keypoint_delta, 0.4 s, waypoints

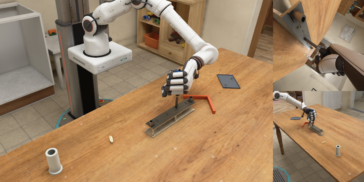R 99 559 885, -98 20 -8, 11 16 -98, 0, tips 49 92 146, 29 59 91, 8 55 93, -14 50 86, -31 49 81. Base. Camera 717, 1 55 84, 100 -1 0

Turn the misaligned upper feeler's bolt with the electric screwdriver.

R500504501500496500500497500t499501500i501507493m500509492r499511491l500507493 B500500500
